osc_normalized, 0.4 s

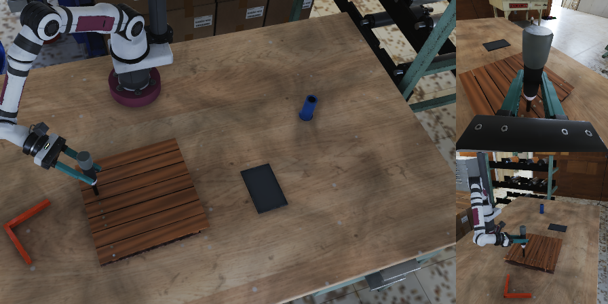R 392 -185 171, 60 73 -34, 77 -63 0, 29. Camera 1003 -117 1210, -47 24 -85, 32 94 8

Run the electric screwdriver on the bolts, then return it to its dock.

[0.002, 0.000, -0.037, 0.000, 0.000, 0.000, 0.99]
